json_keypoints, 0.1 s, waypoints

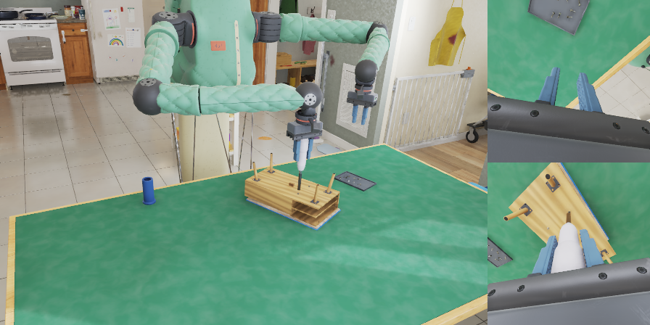R 807 -19 222, -1 0 -100, -1 -100 0, 35. L 614 398 231, 0 0 -100, -89 -45 0, 28. Base. Camera 1829 -773 766, -81 42 -42, 45 89 2
{"right": {"points": [809.2, -18.5, 341.6, 807.7, 8.8, 221.6, 807.3, -45.8, 221.7]}, "left": {"points": [614.0, 397.8, 350.9, 593.1, 386.8, 230.9, 635.9, 408.6, 231.0]}, "base": [0.0, 0.0, 0.000]}

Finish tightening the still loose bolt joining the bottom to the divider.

{"right": {"points": [808.1, -21.4, 331.6, 808.4, -11.1, 211.7, 808.3, -31.3, 211.6]}, "left": {"points": [614.3, 397.8, 350.9, 593.5, 386.8, 230.8, 636.2, 408.6, 230.9]}, "base": [0.0, 0.3, 0.000]}
